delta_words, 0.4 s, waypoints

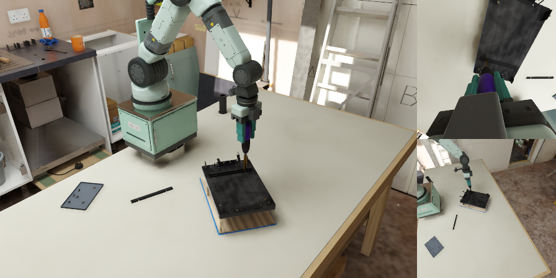R 108 616 1086, -1 100 0, -78 0 -63, 34. Camera 838, -2 50 87, 100 3 0

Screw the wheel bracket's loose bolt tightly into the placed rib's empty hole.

R up 5 tipaway 0 close 10
